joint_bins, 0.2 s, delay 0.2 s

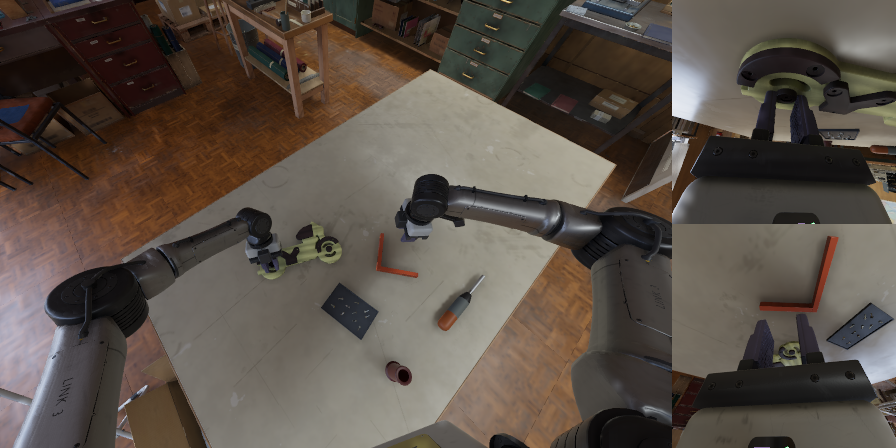R joints 63 60 -79 117 72 -85 -20, 438 -289 156, 0 0 -100, -97 23 0, 31. L joints 72 20 -107 71 101 -78 49, 495 121 29, -43 1 -90, 2 -100 -2, 21. Torso joints 364. Base. Head -16 62. Camera 222 -18 734, 45 -13 -88, -27 -96 0

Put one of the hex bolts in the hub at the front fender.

128 119 117 141 119 129 128 145 134 132 130 137 130 123 133 98 126 128 128 128 128 128
